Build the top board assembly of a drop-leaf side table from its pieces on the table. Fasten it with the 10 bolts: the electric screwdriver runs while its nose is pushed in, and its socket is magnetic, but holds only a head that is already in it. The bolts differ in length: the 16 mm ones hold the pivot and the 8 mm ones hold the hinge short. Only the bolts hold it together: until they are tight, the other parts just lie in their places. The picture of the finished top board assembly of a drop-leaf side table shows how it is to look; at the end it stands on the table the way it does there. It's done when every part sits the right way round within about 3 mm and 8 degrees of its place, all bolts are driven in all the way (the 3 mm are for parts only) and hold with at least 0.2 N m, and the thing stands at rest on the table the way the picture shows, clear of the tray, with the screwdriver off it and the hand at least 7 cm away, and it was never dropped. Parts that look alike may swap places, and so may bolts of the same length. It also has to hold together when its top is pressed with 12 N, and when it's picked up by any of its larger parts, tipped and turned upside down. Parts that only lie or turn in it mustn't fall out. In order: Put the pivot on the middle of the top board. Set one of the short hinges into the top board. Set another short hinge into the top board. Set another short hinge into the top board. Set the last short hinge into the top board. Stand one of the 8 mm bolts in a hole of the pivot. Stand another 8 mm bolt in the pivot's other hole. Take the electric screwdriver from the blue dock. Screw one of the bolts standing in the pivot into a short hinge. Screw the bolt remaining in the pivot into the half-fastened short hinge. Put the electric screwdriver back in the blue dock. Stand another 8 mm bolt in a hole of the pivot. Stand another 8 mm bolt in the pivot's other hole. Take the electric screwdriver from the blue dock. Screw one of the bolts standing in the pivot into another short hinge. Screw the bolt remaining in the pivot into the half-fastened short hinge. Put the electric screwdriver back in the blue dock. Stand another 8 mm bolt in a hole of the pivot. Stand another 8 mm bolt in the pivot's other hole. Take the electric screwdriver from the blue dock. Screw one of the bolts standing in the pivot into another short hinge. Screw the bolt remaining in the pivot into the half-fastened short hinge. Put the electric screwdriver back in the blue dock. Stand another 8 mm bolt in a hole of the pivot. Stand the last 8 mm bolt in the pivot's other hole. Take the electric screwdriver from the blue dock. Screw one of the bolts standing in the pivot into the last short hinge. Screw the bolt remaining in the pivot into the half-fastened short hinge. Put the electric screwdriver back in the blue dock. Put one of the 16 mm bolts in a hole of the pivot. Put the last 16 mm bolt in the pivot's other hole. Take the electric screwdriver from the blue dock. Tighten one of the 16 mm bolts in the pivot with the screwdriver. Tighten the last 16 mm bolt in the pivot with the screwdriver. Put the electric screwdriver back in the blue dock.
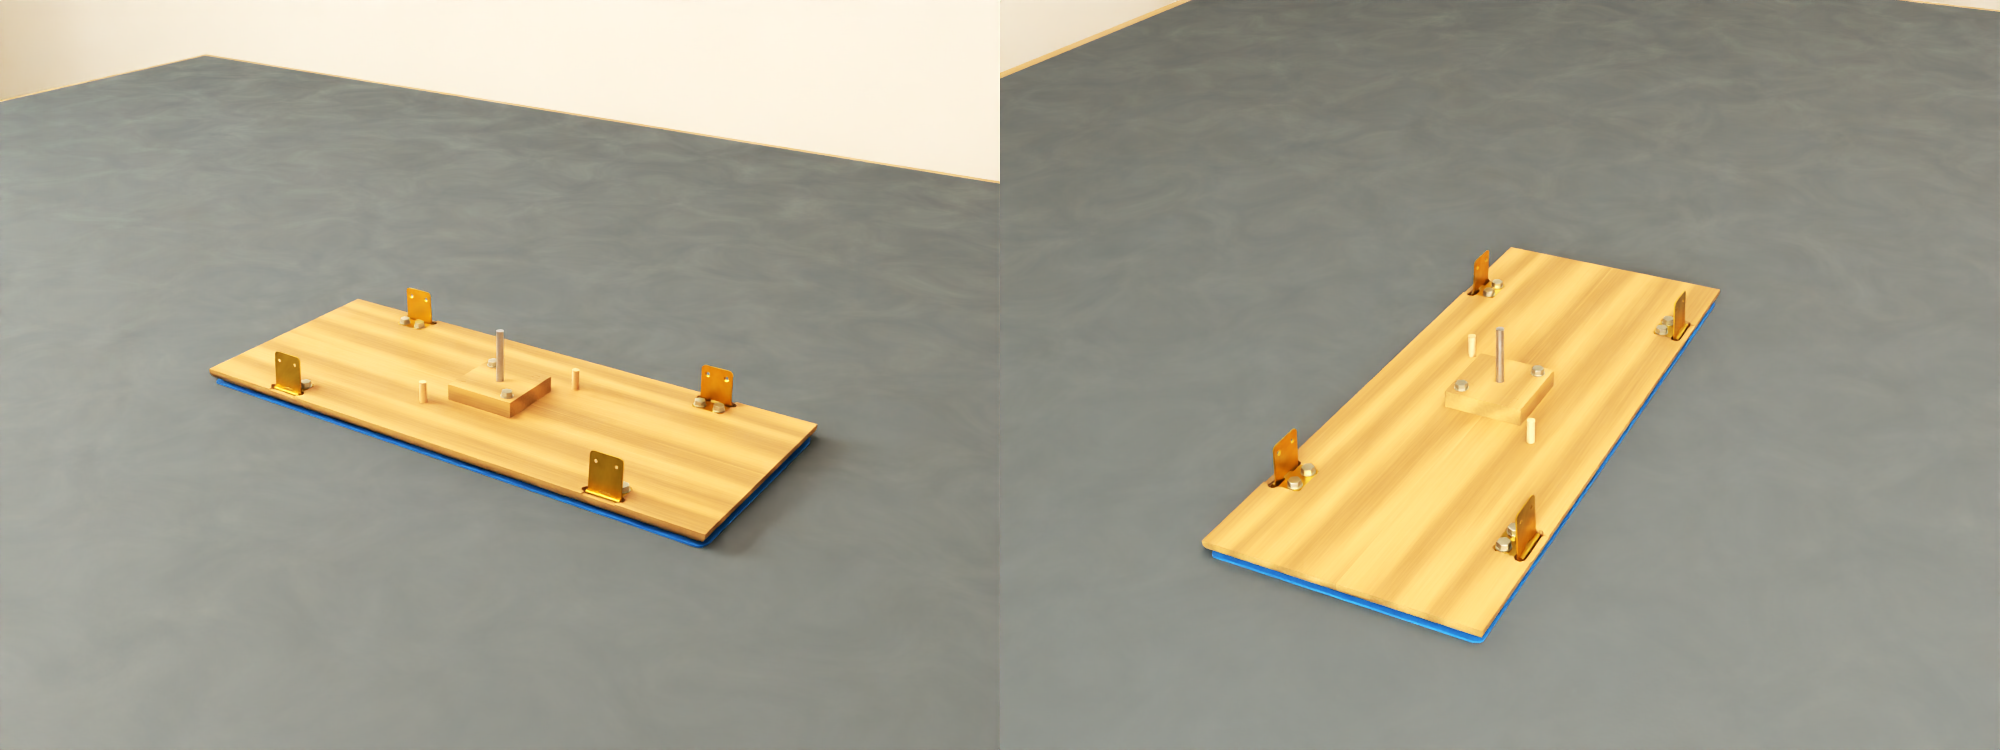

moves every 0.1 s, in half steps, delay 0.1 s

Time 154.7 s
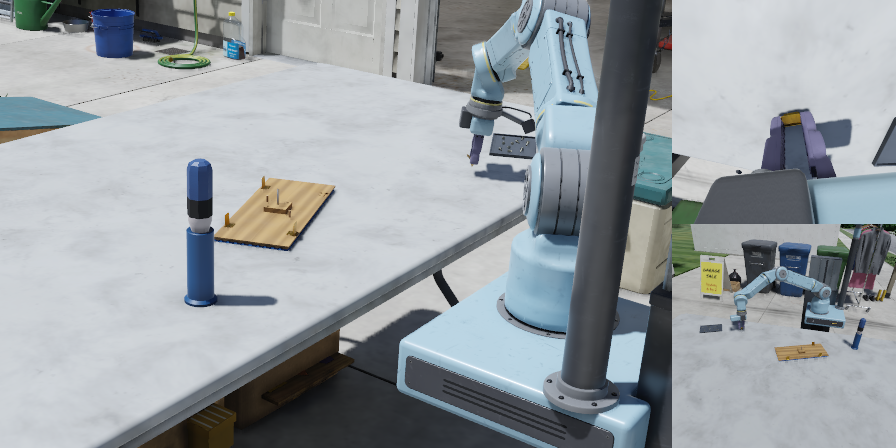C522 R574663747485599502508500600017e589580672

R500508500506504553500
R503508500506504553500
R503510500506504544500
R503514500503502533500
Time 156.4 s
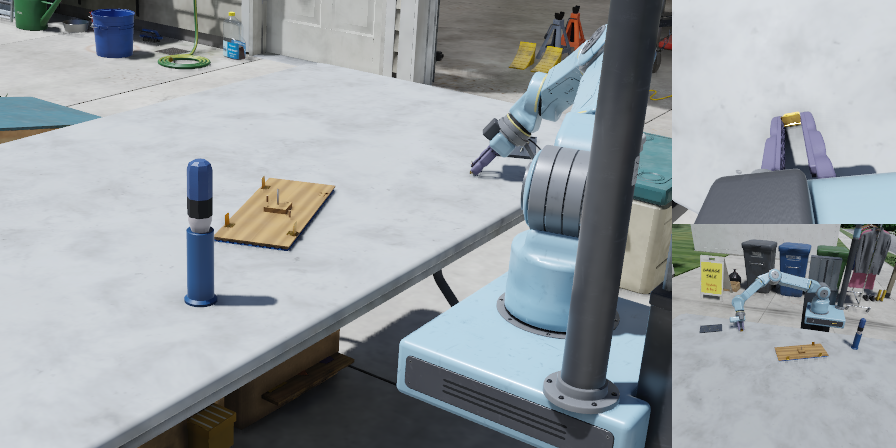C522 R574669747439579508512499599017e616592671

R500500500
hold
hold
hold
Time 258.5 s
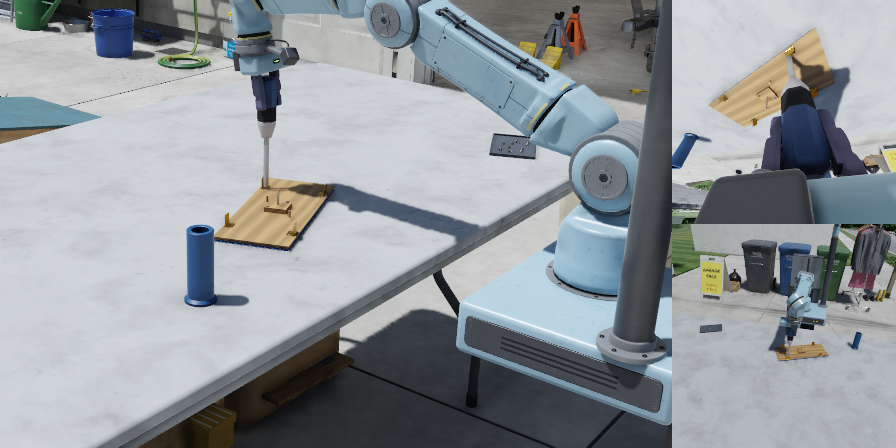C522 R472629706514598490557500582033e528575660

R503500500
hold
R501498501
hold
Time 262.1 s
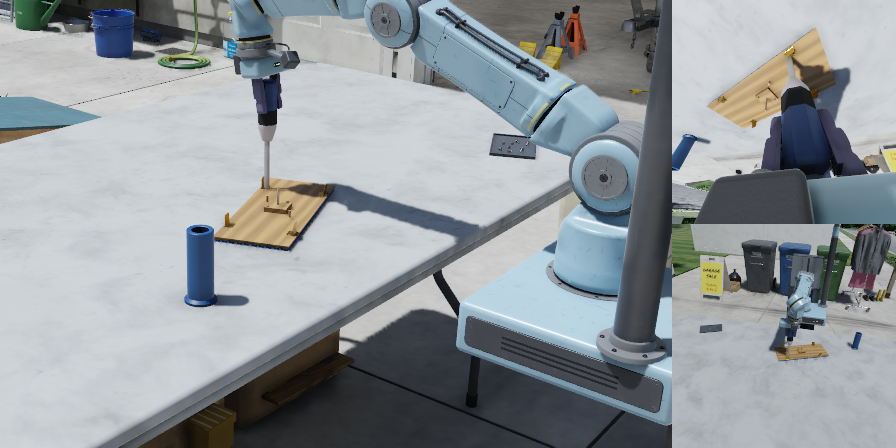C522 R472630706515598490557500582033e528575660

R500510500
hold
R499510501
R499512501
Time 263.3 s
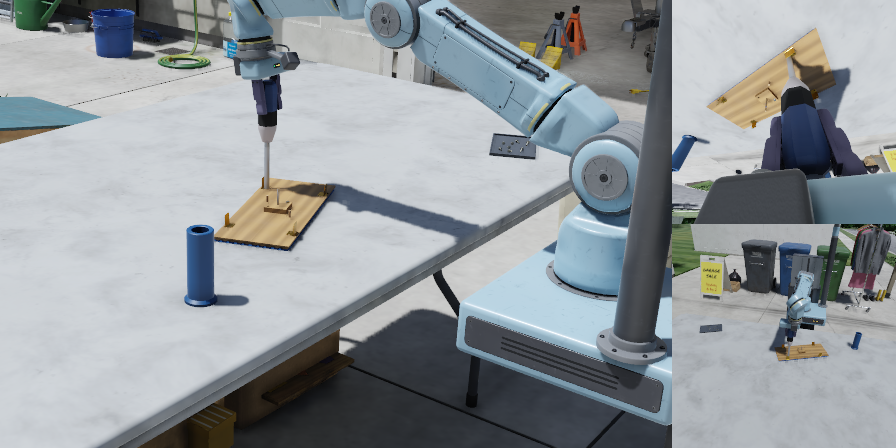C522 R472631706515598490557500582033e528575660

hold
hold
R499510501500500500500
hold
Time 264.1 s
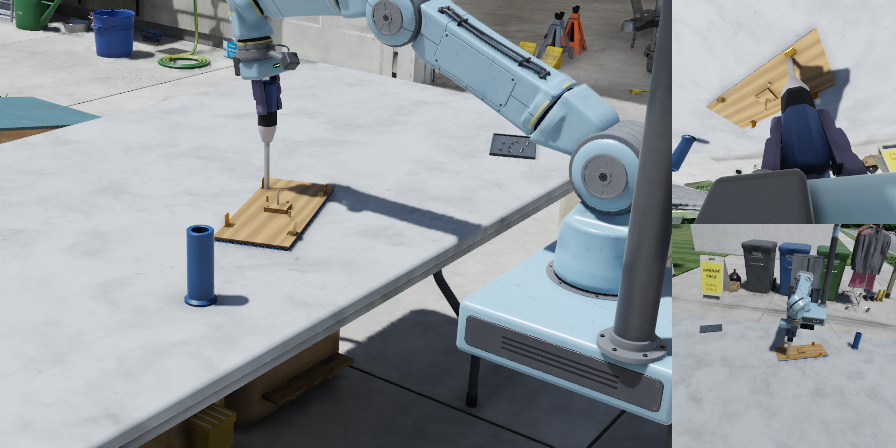C522 R472631706515598491557499582033e529574661

R500500500
R500476500
R502450496500504500500
R505426487501516501500
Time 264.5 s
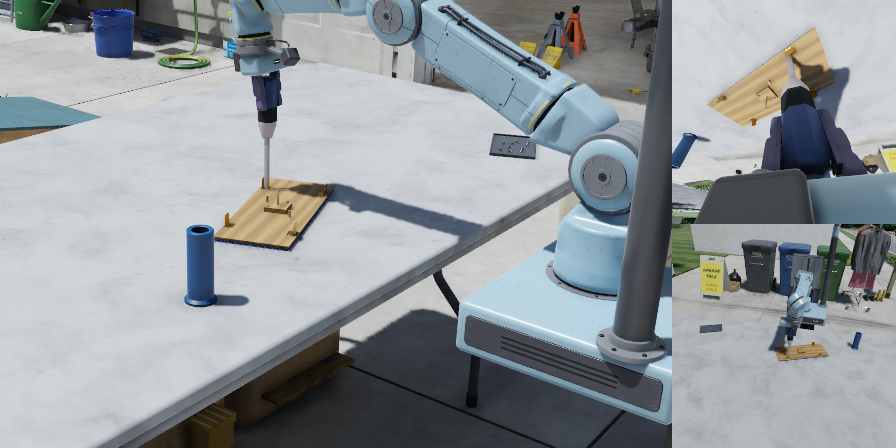C522 R472626706515598490558500582033e529573661

R508426473501526501500
R514454457500532500500
R520482443499534499500
R524494438500532500500
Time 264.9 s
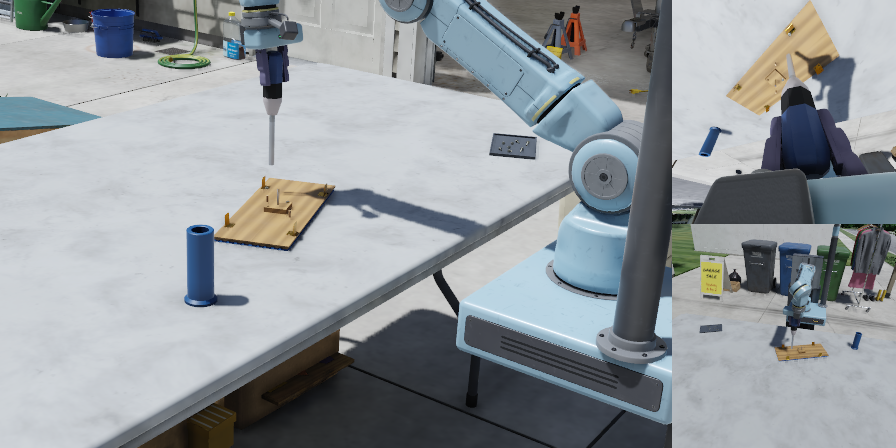C522 R475616699512599488572500569033e532564657

R523500440500530500500
R523504448501524499500
R518508458501518499500
R512512472500512500500
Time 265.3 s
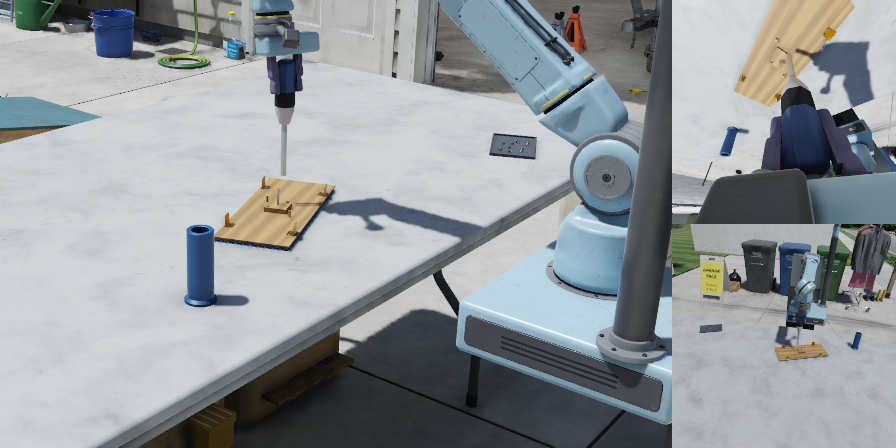C522 R480617687509599486585500553033e538550647

R506516486499506499500
R502512496
hold
R500498500
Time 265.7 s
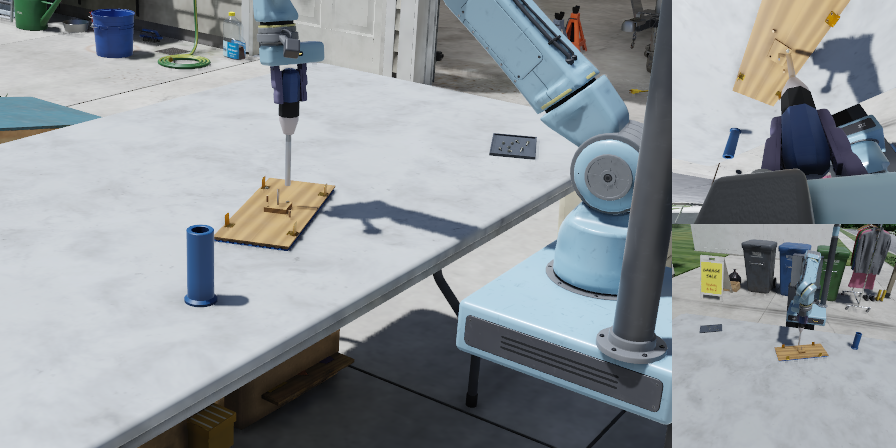C522 R481620684509599485587499549033e539548644

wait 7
R500502500
R500508500
R501512499
R501512499
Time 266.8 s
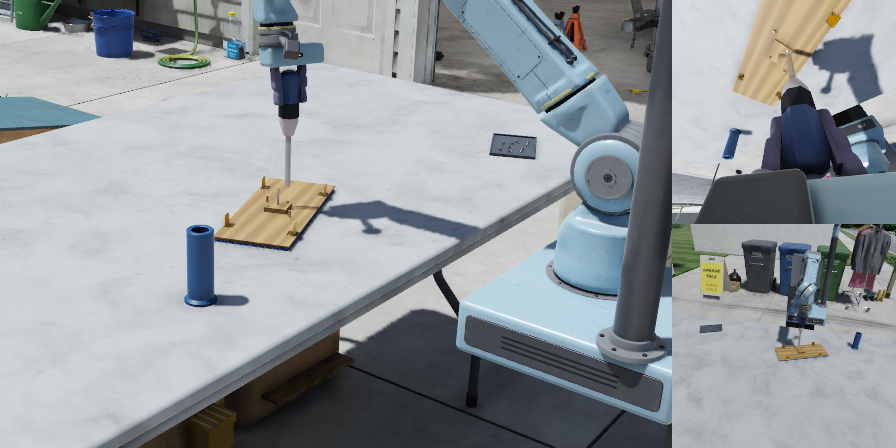C522 R481621684509599485587499549033e539548644

R500510500
R500512500
R501512499
R500512497
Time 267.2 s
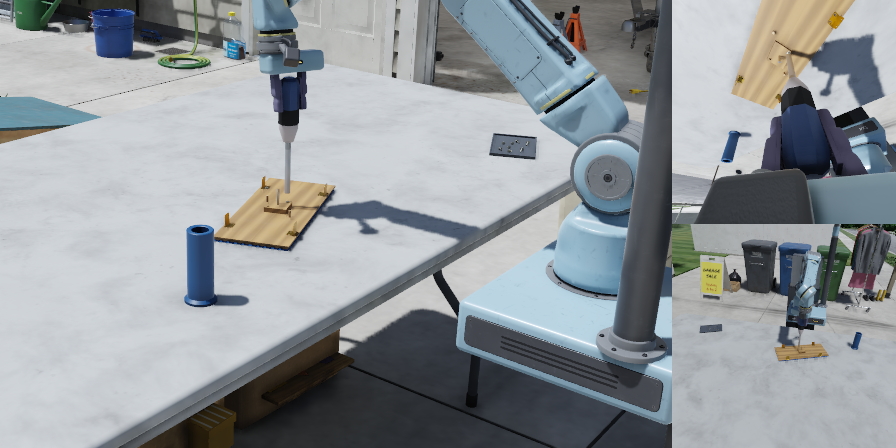C522 R481624684509599485587499549033e538549645

R499512499
R500512500
R501510499
R501510499
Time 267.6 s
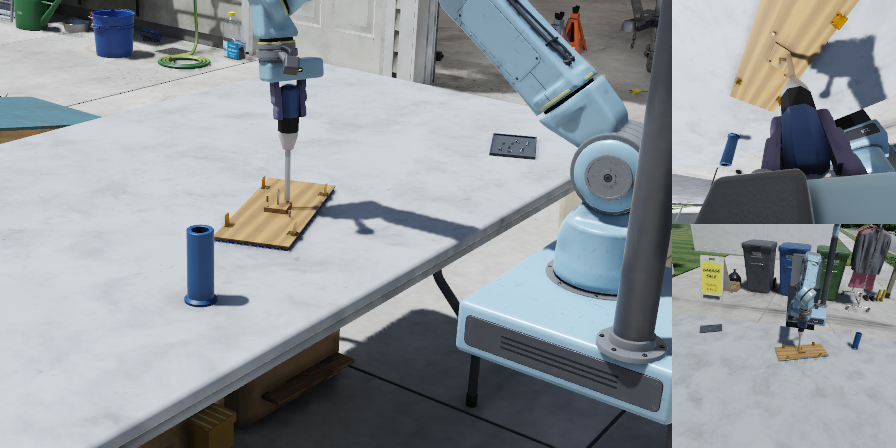C522 R481627684509599485587500549033e538549645

R500498500
hold
hold
hold
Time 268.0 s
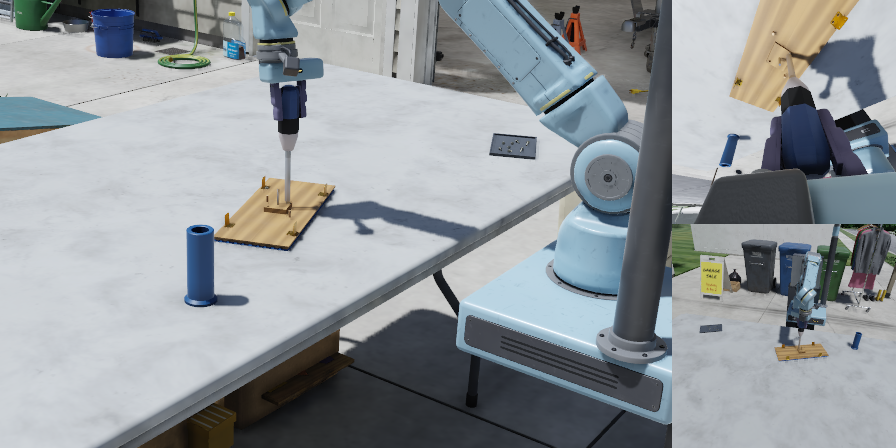C522 R481627684509599485587499549033e538550645

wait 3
R500502500
R500504500
R500508500
hold
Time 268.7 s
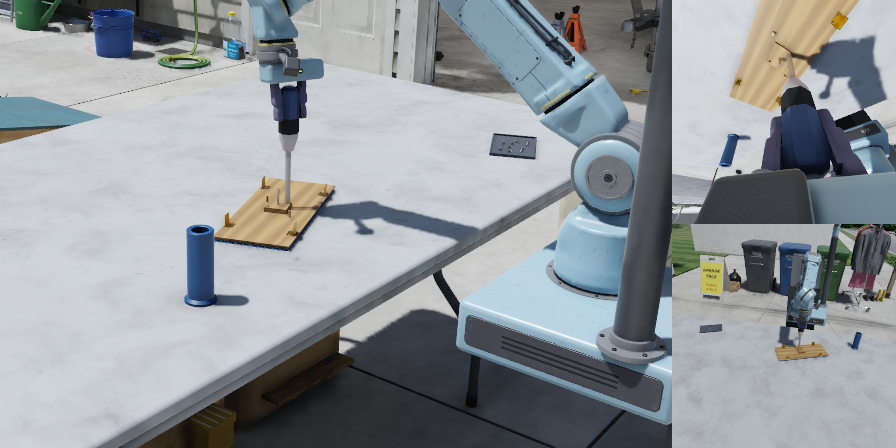C522 R481627684509599485587499549033e538550645

R500508500
R500498500
hold
hold
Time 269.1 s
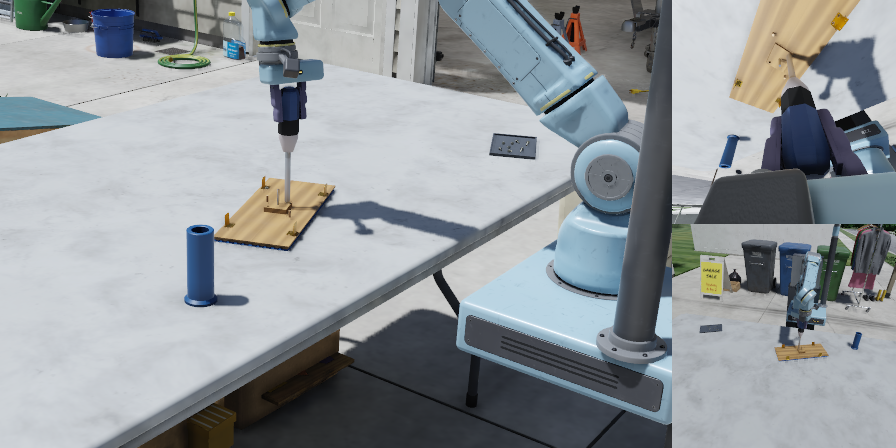C522 R481627684509599486587499549033e538550645

hold
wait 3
R500504500
R500506500
R500508500
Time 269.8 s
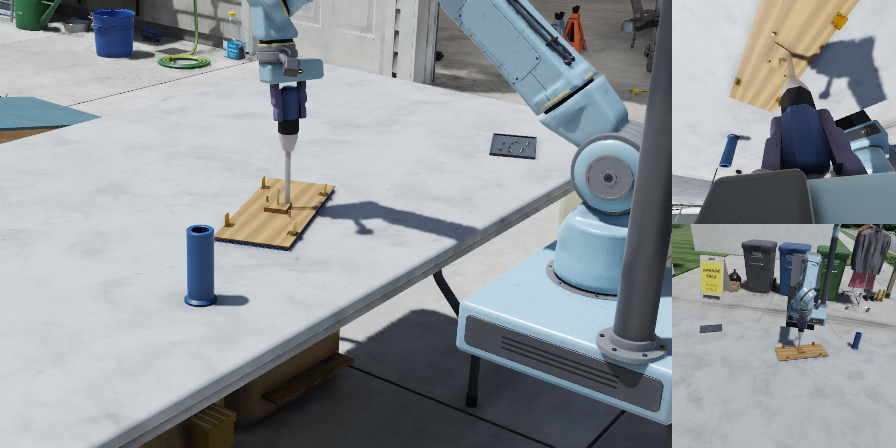C522 R481627684509599486587499549033e538550645

R500508500
R500508500
R500508500
R499506501
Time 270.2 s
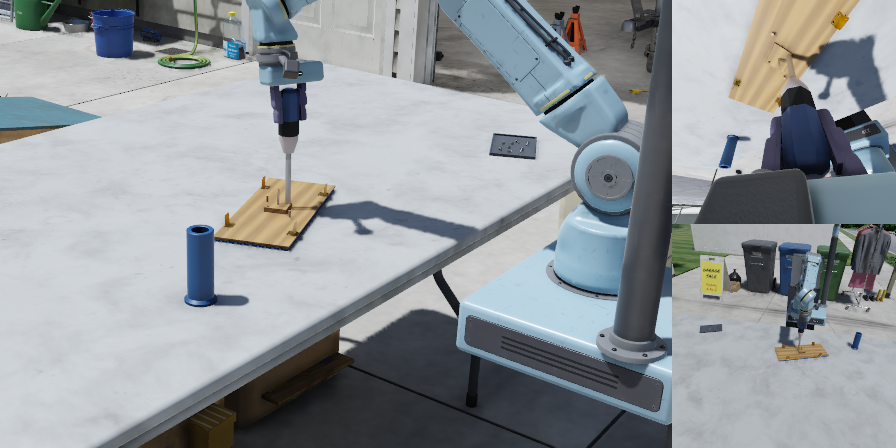C522 R481628684509598485587499549033e537550645

R500508500
hold
R499498501500500500500
hold
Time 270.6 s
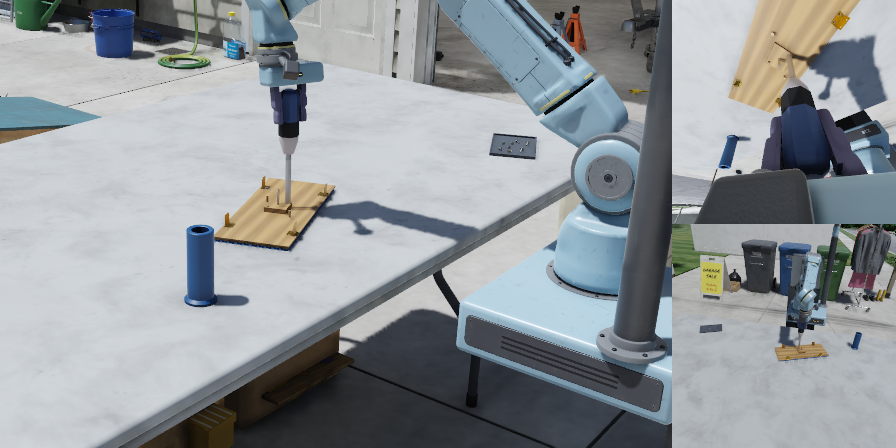C522 R481628684509598485587499549033e537550645

hold
R500502500
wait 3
R500500500
R500494500
R500488500
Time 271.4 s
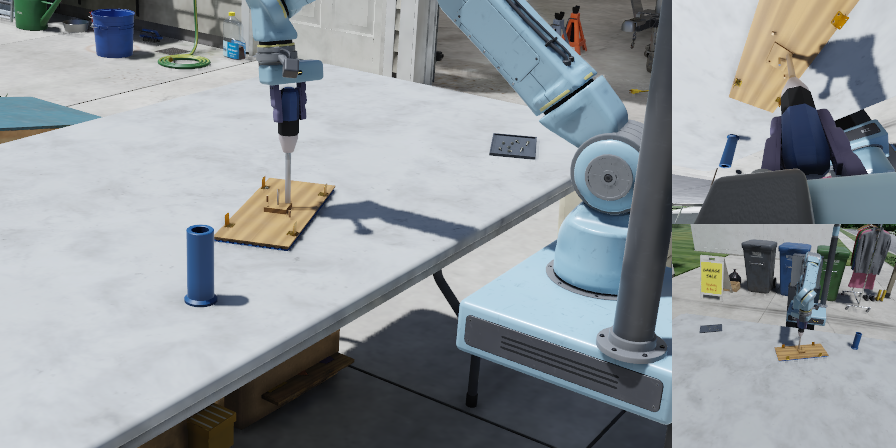C522 R481627684510598485587499549033e537550645

R500484500
R500484500
R499486501
R500488500
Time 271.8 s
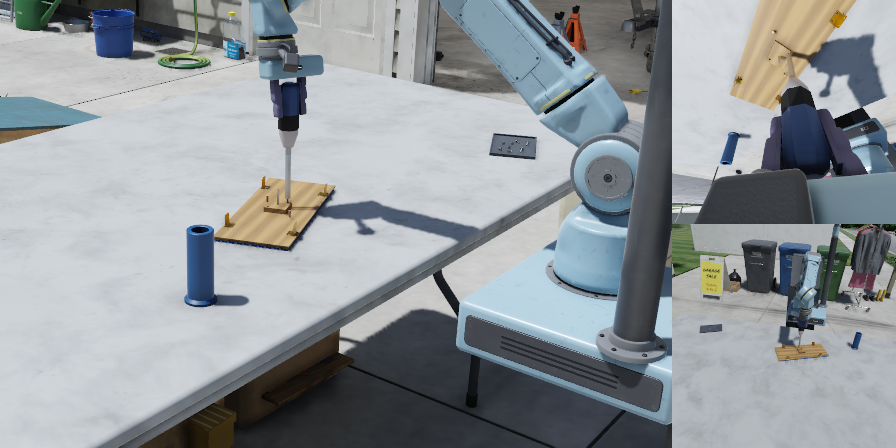C522 R481625684509598485587499549033e538549645

hold
hold
hold
hold
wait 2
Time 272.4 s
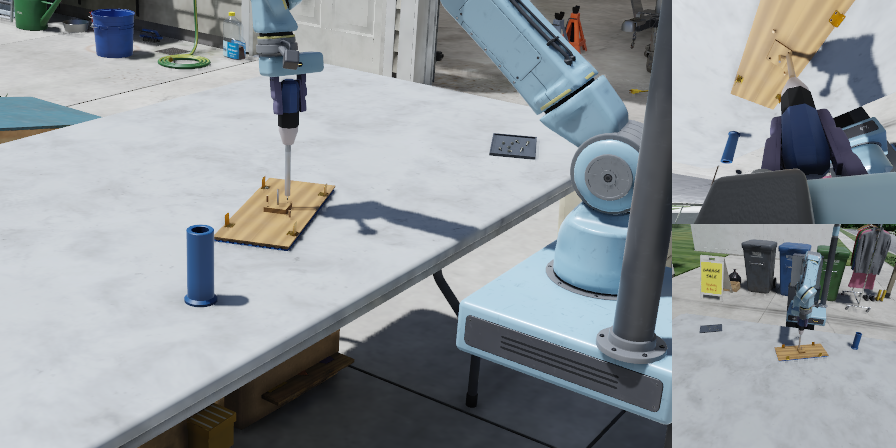C522 R481624684509598485587499549033e538549644

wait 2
R500486500
R500464500
R495452513500494500500
R485460539500484500500
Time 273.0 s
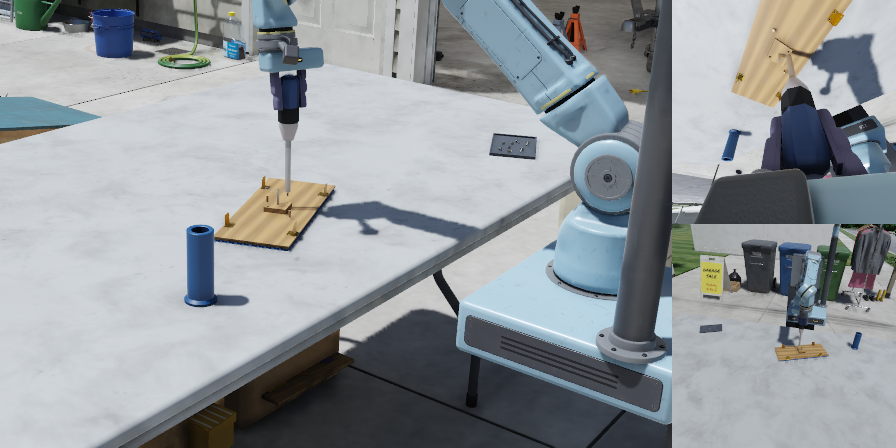C522 R481621684509598485587499549033e539548644

R478478562500474500500
R480492569500466500500
R484498567501464501500
R483502563501468501500
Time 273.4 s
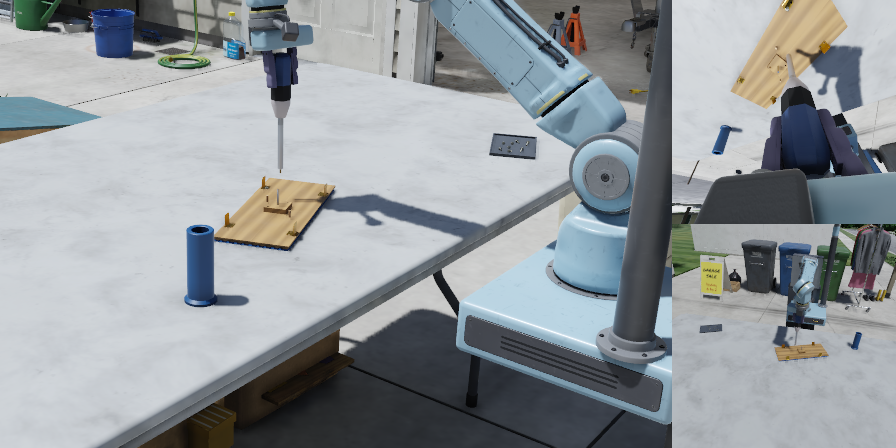C522 R477615697513598487574499567033e534560655

R483506555500472500500
R487514545500478500500
R491522534500484500500
R495526518501490501500
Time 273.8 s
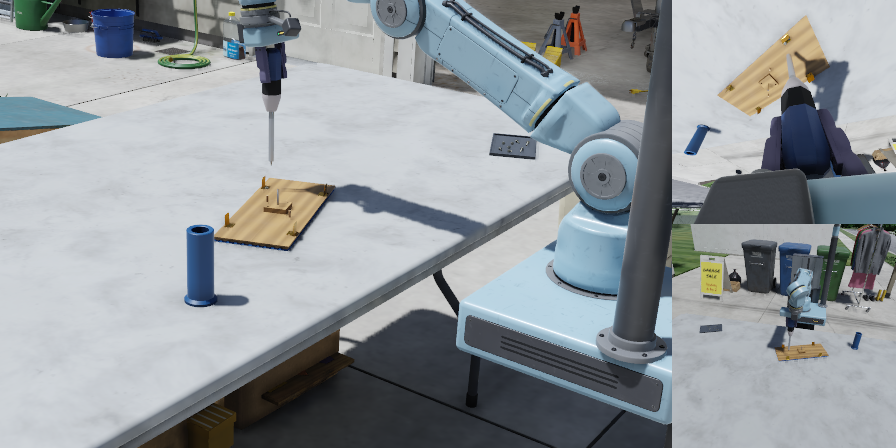C522 R473617707514598490561499579033e530573662

R496522507501494501500
R500508500
hold
hold
